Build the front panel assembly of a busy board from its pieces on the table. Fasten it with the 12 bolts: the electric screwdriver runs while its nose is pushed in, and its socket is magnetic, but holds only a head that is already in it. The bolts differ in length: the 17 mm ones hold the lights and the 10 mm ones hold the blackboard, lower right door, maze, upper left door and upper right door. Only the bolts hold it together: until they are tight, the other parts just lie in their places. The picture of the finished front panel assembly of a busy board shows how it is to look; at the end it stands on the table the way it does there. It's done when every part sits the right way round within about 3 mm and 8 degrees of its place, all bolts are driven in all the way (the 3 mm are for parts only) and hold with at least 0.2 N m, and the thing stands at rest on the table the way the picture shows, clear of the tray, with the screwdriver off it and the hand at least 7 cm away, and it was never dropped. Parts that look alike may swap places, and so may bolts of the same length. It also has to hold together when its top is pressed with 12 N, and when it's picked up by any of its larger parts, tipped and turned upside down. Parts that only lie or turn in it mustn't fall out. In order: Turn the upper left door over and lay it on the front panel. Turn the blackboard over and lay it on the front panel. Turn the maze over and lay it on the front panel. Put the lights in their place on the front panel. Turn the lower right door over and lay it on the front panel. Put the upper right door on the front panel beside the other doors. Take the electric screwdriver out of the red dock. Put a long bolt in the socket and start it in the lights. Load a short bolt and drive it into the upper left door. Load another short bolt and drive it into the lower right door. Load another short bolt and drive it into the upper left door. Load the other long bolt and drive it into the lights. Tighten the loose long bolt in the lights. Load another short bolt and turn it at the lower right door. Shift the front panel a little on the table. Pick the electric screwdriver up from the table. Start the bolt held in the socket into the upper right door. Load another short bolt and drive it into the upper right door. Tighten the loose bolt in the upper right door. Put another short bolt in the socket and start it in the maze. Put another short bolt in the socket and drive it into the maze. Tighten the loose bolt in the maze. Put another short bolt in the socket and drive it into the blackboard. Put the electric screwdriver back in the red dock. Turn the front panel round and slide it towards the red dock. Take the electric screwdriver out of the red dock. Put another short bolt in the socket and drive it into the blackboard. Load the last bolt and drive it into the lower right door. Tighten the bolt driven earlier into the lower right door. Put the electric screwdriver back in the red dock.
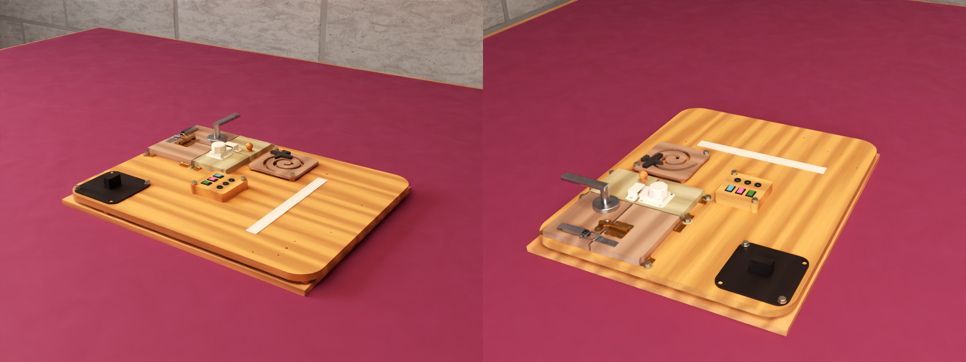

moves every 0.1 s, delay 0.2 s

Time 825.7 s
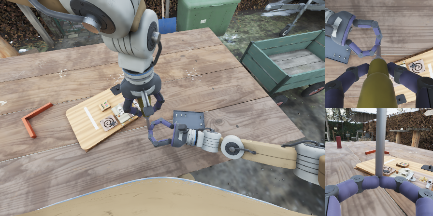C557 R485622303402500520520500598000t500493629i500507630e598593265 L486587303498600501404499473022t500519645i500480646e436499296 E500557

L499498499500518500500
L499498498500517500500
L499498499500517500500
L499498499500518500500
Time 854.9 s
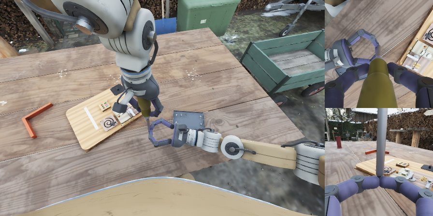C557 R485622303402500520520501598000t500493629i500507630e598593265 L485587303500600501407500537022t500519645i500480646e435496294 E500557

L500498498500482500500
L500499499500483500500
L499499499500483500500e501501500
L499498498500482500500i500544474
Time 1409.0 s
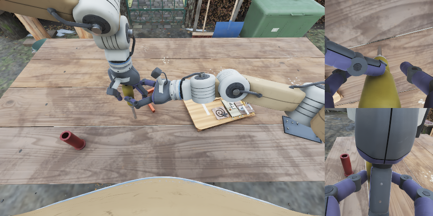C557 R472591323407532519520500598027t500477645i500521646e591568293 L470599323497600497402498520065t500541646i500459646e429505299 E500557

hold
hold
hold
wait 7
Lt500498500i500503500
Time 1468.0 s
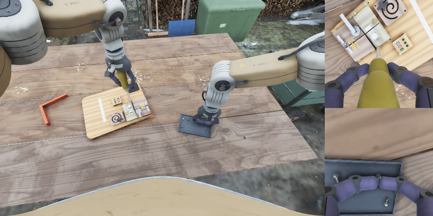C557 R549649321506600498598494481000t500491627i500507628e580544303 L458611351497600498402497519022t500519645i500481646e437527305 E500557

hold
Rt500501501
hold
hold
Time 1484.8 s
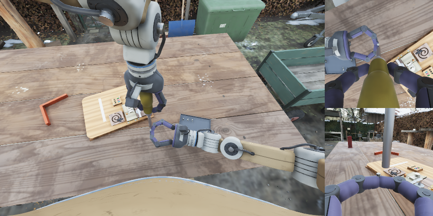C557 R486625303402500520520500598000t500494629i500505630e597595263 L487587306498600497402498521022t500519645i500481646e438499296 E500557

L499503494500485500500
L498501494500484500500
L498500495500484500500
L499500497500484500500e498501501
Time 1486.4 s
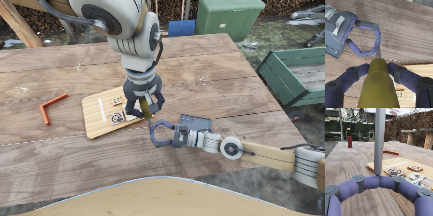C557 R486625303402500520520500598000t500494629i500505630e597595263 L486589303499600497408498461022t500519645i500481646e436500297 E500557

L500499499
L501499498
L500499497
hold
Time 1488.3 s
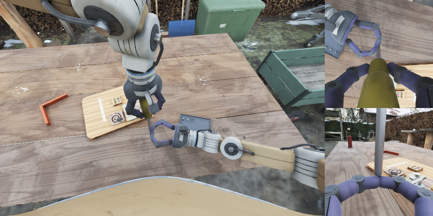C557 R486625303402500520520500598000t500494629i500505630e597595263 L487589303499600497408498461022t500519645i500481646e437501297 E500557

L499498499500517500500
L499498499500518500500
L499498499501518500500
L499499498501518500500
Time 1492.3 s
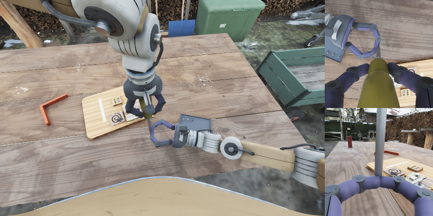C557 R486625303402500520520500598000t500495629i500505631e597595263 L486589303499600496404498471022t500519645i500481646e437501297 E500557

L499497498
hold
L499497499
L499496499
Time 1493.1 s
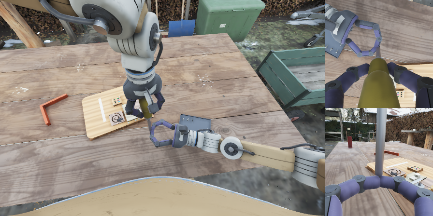C557 R486625303402500520520500598000t500495629i500505631e597595263 L486589303499600497408498461022t500519645i500481646e436501297 E500557

hold
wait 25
Rt500501499i500496497
Rt500497500i500501498 L499498499
Rt500492501i500507499
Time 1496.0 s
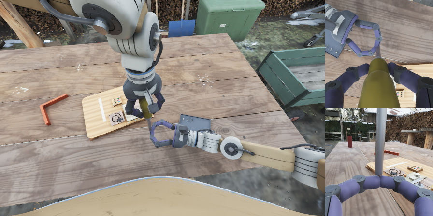C557 R486625303402500520520500598000t500495629i500505631e597595263 L486589303499600497408498461022t500519645i500481646e436501297 E500557

R499498499t500491501i500509500
Rt500492501i500508501
R500498499t500497501
R503499498t500499500 L499496499
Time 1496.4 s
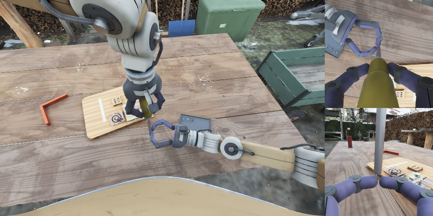C557 R486625303402500520520500598005t500489630i500510630e597595263 L486589303499600497408498461022t500519645i500481646e436501297 E500557

R509500498501499498500 L499494499
R515500499504498495500 L495493503500502500500
R520500501507495491500 L489495510500505500500
R520502503510492486500 L481498519500507499500
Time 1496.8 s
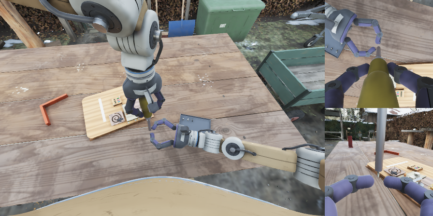C557 R487625303402500520520500598013t500485630i500514631e599594263 L486588303499600497408498461022t500519645i500481646e436500297 E500557

R518503507513489481500e515469529 L474502527501510499500e483499500
R515504509515487477500 L469505532501512500500
R515504509516486477500 L468506535501513500500
R515504509516485477500 L468507535500514500500
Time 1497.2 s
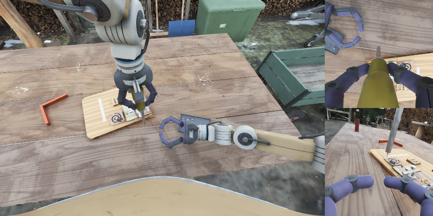C557 R496627305402518510507483598013t500485630i500514631e607585270 L479588311499600497404498471022t500519645i500481646e430500297 E500557

R514505509516484477500 L468507534500514500500
R513505508515484477500 L467507534501514500500
R513504508515484477500 L467507534501514500500
R513504508515483477500 L469507533501513501500
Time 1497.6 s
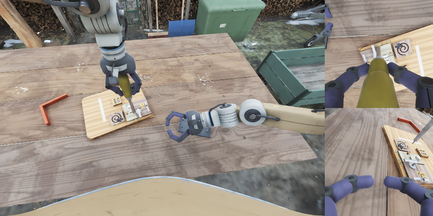C557 R503630308413549499478462590013t500485630i500514631e608571281 L466592327499600496400499491022t500519645i500481646e424502298 E500557

R514505508514483477500 L470507532501513501500e502517507
R514505509514482477500 L473509528501512500500
R513505509513482476500e467470525 L479514521501509500500
R513505508513482476500 L488516513501505500500e504522508
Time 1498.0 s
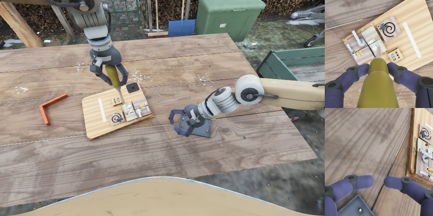C557 R510633312434575494444457571013t500485630i500514631e602559292 L453595342498600497401499511022t500519645i500481646e423506300 E500557

R513505507512482477500 L495518504501502501500
R512506505511483479500 L499516500
R510508505510484481500 L501511499
R508511504507488484500 L501505498
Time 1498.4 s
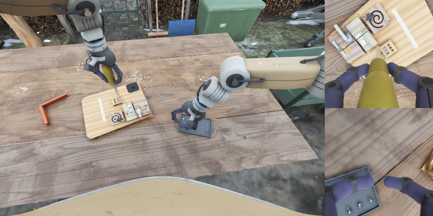C557 R517636316461592496419468549013t500485630i500514631e589548300 L447602348499600497402499519022t500519645i500481646e424514302 E500557

R505514502504492489500
R502513500503496494500
R501509499
R500505499
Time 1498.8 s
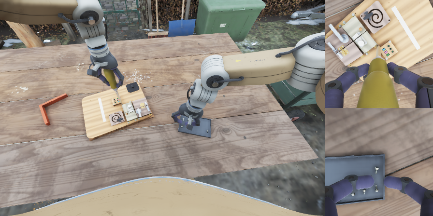C557 R522641319487599502404487526013t500485630i500514631e577545303 L447607349498600498402498520022t500519645i500481646e424517303 E500557

hold
hold
hold
hold
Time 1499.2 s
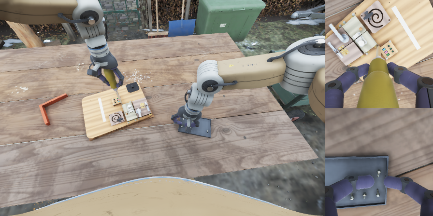C557 R522644319489599503404489525013t500485630i500514631e575547303 L447607349498600498402498519022t500519645i500481646e424516303 E500557

hold
hold
hold
hold
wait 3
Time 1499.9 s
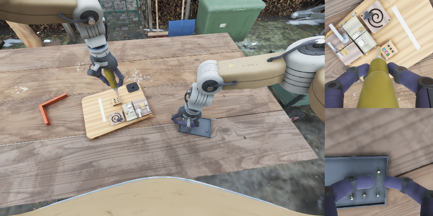C557 R522644319489599503404489525013t500485630i500514631e575547303 L447607349498600498402498519022t500519645i500481646e424516303 E500557

hold
hold
hold
hold
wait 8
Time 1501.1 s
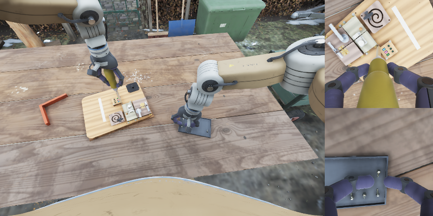C557 R522644319489599503404489525013t500485630i500514631e575547303 L447607349498600498402498519022t500519645i500481646e424516303 E500557

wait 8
L501499497
L502500496
L502500496
L502500497
L501500497
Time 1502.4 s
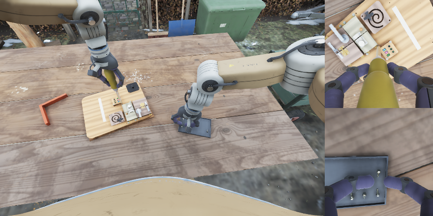C557 R522644319489599503404489525013t500485630i500514631e575547303 L447607348498600498402498519022t500519645i500481646e424517303 E500557

L500500498
hold
hold
hold
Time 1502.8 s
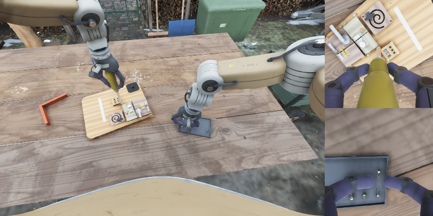C557 R522644319489599503404489525013t500485630i500514631e575547303 L448608348498600498402498519022t500519645i500481646e424517303 E500557

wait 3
L500498498
hold
L500499498
hold
L500499499
hold
L499499498
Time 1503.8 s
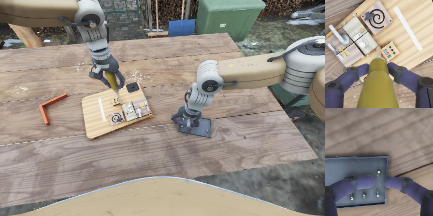C557 R522644319489599503404489525013t500485630i500514631e575547303 L448608348498600498402498519022t500519645i500481646e424517303 E500557

L499499497i500543474
hold
L500499497
L501499497
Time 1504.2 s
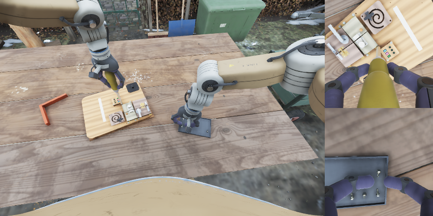C557 R522644319489599503404489525013t500485630i500514631e575547303 L447609348498600498402498519022t500519645i500481646e423518304 E500557

L501498498
L501498499
L501499499
L501498499
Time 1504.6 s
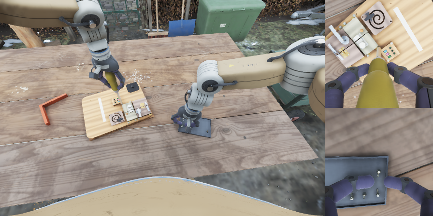C557 R522644319489599503404489525013t500485630i500514631e575547303 L448609348498600498402498519022t500519645i500481646e423517304 E500557

L500498499
L499498499
L499499498
hold
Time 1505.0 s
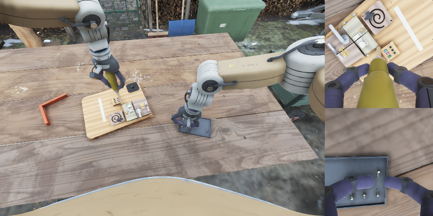C557 R522644319489599503404489525013t500485630i500514631e575547303 L448609348498600498402498519022t500519645i500481646e424518304 E500557

hold
L500499498
hold
hold
hold
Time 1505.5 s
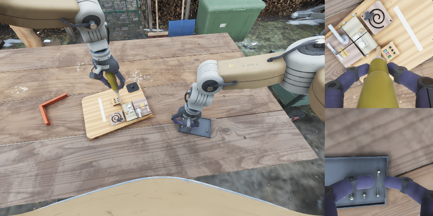C557 R522644319489599503404489525013t500485630i500514631e575547303 L448609348498600498402498519022t500519645i500481646e424518304 E500557

hold
hold
Le498527505
hold
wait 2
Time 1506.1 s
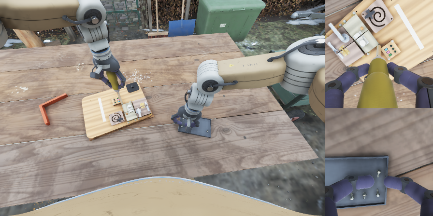C557 R522644319489599503404489525013t500485630i500514631e575547304 L448609348498600498402499519021t500519645i500481646e423522304 E500557

R501499498
hold
hold
hold
hold
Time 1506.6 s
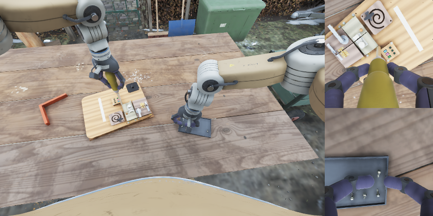C557 R522644319489599503404489525013t500485630i500514631e575547303 L448609348498600498402498519021t500519645i500481646e422524305 E500557

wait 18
L501498497
hold
L500499498
hold
L500499499
hold
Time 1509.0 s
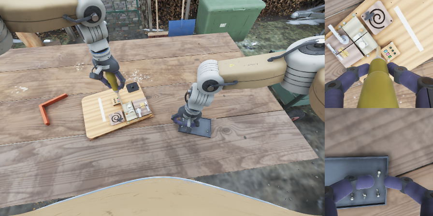C557 R522644319489599503404489525013t500485630i500514631e575547303 L448609348498600498402498519021t500519645i500481646e422524305 E500557

L499499498
L499499497
L500499496
hold
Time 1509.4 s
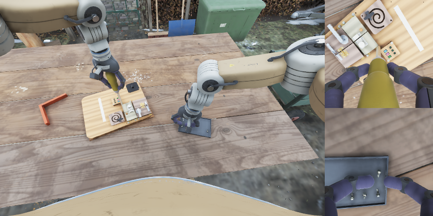C557 R522644319489599503404489525013t500485630i500514631e575547303 L448610348498600498402498519021t500519645i500481646e422525305 E500557

L501499497
hold
L502498498
L501499499
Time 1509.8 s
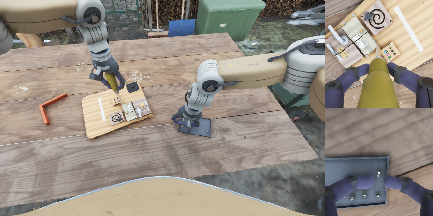C557 R522644319489599503404489525013t500485630i500514631e575547303 L448610348498600498402498519021t500519645i500481646e422525305 E500557

L500499500
hold
L499498499
L499498498
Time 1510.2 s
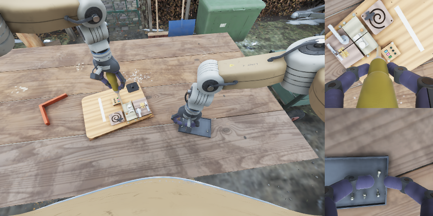C557 R522644319489599503404489525013t500485630i500514631e575547303 L448610348498600498402498519021t500519645i500481646e423525305 E500557

L499498497
hold
L500499498
hold
